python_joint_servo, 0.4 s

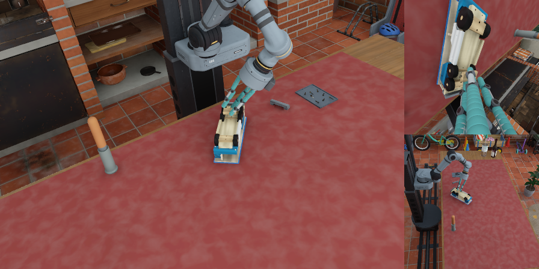R joints 23 -36 33 106 -47 84 -19, 455 -116 118, -36 -45 -82, 42 -86 29, 31. Torso joints 676. Base. Camera 1436 -639 906, -72 29 -63, 46 88 -13
arm.servo_j([0.402, -0.621, 0.584, 1.852, -0.817, 1.462, -0.334])
arm.gripper.move(0.031)
torso.move(0.676)
base.move(0.000, 0.000, 0.000)

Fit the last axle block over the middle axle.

arm.servo_j([0.404, -0.618, 0.596, 1.846, -0.803, 1.448, -0.310])
arm.gripper.move(0.021)
